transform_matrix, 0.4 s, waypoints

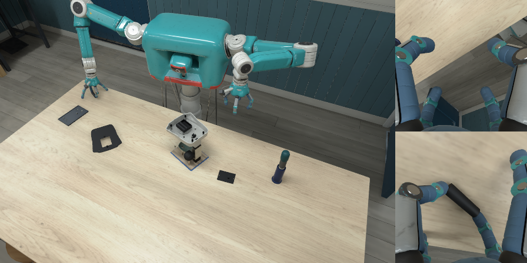R 160 -589 25, 14 -9 -99, -54 -84 0, 47, tips 0 -30 123, 75 0 122, 0 31 123, -85 0 117. L 327 333 298, -1 0 -100, 0 -100 0, 83, tips 0 48 123, 49 0 123, 0 -48 123, -49 0 123. Base. Camera 1209 426 1079, -64 -20 -74, -29 96 -1
right matrix: 0.828 -0.542 0.142 0.160 -0.534 -0.841 -0.092 -0.589 0.169 0.000 -0.986 0.025; gripper: 0.047; thumb: 0.000 -0.030 0.123; index: 0.075 0.000 0.122; middle: 0.000 0.031 0.123; ring: -0.085 0.000 0.117
left matrix: 1.000 -0.001 -0.006 0.327 -0.001 -1.000 0.004 0.333 -0.006 -0.004 -1.000 0.298; gripper: 0.083; thumb: 0.000 0.048 0.123; index: 0.049 0.000 0.123; middle: 0.000 -0.048 0.123; ring: -0.049 0.000 0.123
base: 0.000 0.000 0.000

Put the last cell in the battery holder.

right matrix: 0.830 -0.542 0.132 0.184 -0.535 -0.840 -0.086 -0.556 0.158 0.001 -0.987 0.078; gripper: 0.033; thumb: 0.000 -0.022 0.120; middle: 0.000 0.020 0.120; ring: -0.076 0.000 0.122
left matrix: 1.000 -0.001 -0.006 0.326 -0.001 -1.000 0.004 0.334 -0.006 -0.004 -1.000 0.298; gripper: 0.084; thumb: 0.000 0.049 0.123; index: 0.048 0.000 0.123; middle: 0.000 -0.049 0.123
